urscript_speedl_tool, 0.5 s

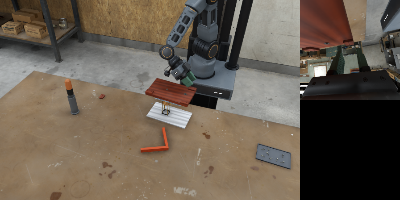R 202 763 1040, 65 69 -33, 45 -1 89, 34. Base. Camera 979, 0 65 76, 100 0 0

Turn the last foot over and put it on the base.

speedl(in_tool([0.088, -0.041, -0.133, 0.30, 0.00, 0.29]), a=5)
rq_move(152)
set_base([0.000, 0.000, 0.000])
